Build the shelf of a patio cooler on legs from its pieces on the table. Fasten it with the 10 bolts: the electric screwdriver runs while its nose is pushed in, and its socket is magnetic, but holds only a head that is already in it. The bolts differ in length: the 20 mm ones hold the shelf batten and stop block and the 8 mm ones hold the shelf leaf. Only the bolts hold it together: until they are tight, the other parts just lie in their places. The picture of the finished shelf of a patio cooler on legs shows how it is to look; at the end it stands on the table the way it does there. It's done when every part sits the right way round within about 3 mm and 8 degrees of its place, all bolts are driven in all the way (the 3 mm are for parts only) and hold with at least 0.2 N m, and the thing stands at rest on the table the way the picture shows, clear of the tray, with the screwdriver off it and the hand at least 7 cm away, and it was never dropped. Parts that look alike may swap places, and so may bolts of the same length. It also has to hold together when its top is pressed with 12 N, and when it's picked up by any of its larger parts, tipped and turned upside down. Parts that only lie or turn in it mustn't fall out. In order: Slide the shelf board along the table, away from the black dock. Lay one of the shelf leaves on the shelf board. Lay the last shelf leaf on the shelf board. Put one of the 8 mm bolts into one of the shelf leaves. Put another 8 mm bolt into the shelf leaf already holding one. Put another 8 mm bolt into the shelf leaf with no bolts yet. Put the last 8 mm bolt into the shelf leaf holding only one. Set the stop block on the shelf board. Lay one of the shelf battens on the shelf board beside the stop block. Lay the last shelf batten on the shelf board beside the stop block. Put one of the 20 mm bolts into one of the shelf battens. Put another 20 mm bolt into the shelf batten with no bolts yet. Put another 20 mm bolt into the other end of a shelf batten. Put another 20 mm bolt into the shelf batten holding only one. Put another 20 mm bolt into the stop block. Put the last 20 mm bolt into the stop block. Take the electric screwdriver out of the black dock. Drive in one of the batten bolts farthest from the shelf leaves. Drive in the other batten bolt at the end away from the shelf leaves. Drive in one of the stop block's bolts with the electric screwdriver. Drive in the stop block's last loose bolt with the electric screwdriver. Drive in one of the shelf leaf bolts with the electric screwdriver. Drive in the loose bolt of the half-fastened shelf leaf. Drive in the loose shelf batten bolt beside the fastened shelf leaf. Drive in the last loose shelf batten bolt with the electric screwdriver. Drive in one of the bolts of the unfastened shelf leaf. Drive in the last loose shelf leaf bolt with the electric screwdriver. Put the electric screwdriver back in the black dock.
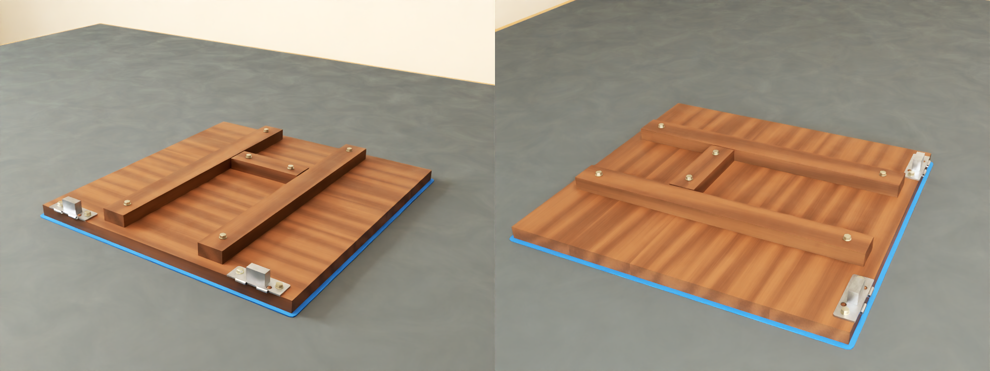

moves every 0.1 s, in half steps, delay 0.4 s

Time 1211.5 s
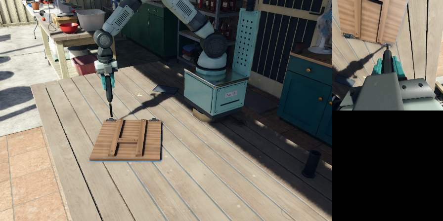C530 R429635537500600499409500459029e487525562

hold
R500500500
hold
hold
hold
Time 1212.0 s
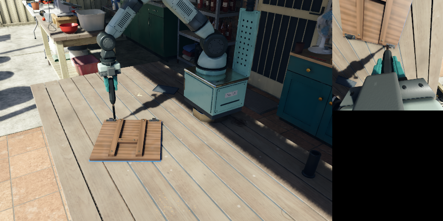C530 R432638537500600499409500459029e488525561

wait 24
R500500500
R500502500
R500504500
R500504498
hold
R500504500
R500506500
R500508500
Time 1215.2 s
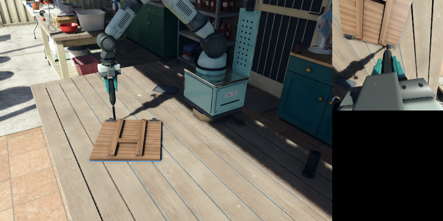C530 R431639537500600499409500459029e487525561

hold
R500508500
hold
R500506500
hold
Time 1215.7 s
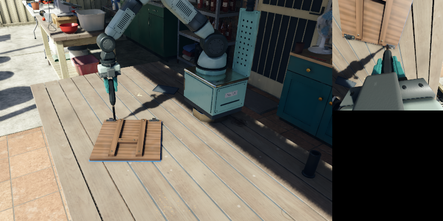C530 R431639537501600500409500459029e487526561

hold
hold
hold
hold
hold
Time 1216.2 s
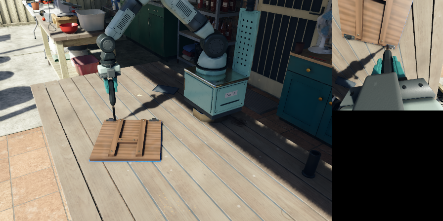C530 R431640537501600500409500459029e487526561

hold
R502506500
hold
hold
R500508500
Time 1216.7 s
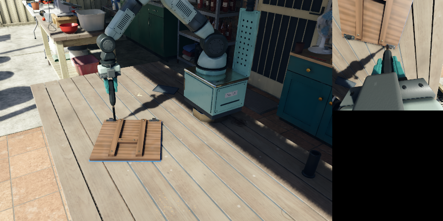C530 R431640537501600500409500459029e487526561

hold
R500506502
hold
R500506500
hold
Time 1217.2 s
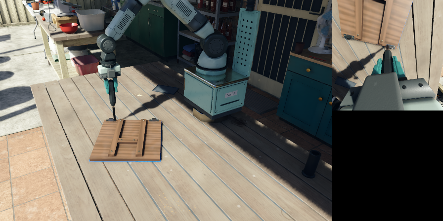C530 R431640537500600500409500459029e486526561

hold
hold
R502506500
hold
hold
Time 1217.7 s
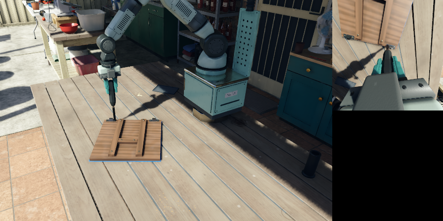C530 R431640537501600500409500459029e486526561

R500506500
hold
hold
hold
hold
